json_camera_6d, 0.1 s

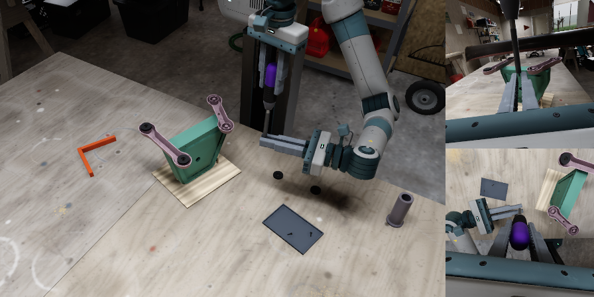R 117 -153 981, -1 72 70, -75 -46 47, 33. L 114 -23 1101, -93 -23 28, 36 -65 67, 8. Base. Camera 976, 0 -72 -70
{"right": {"position": [0.117, -0.153, 0.981], "rotation": [-0.659, 0.519, -0.544, -0.752, -0.463, 0.469], "gripper": 0.033}, "left": {"position": [0.114, -0.023, 1.101], "rotation": [-0.027, -0.723, -0.690, 0.360, -0.651, 0.668], "gripper": 0.008}, "base": [0.000, 0.000, 0.000]}

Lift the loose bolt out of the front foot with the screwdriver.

{"right": {"position": [0.117, -0.152, 0.981], "rotation": [-0.660, 0.519, -0.544, -0.752, -0.463, 0.470], "gripper": 0.023}, "left": {"position": [0.114, -0.023, 1.101], "rotation": [-0.027, -0.723, -0.690, 0.360, -0.651, 0.668], "gripper": 0.009}, "base": [0.000, 0.000, 0.000]}
